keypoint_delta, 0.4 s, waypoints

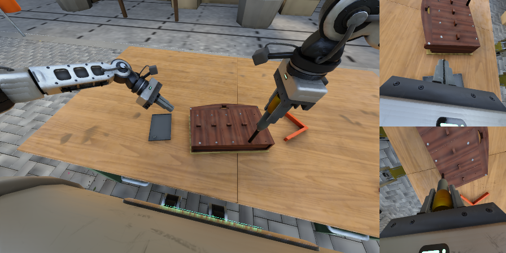R 219 256 227, 1 100 1, 20 -1 98, 34. L -80 379 362, 72 67 -15, -20 0 -98, 2. Base. Head 11 55. Camera 1243, 0 82 58, 100 0 0

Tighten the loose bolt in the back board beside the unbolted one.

R501506500500500509496500491 L500500501501501503499501495
